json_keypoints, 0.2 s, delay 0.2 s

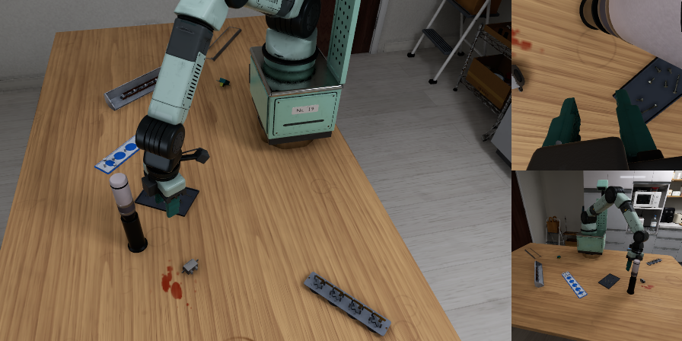R 396 355 123, 7 -12 -99, 45 -88 14, 38. Camera 345 1025 859, -17 -70 -70, -98 22 2
{"arm": {"points": [387.4, 369.7, 241.5, 382.5, 381.0, 118.6, 408.8, 330.0, 126.6]}}

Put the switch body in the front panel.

{"arm": {"points": [355.6, 449.9, 201.0, 350.6, 458.2, 77.9, 380.9, 409.7, 87.1]}}
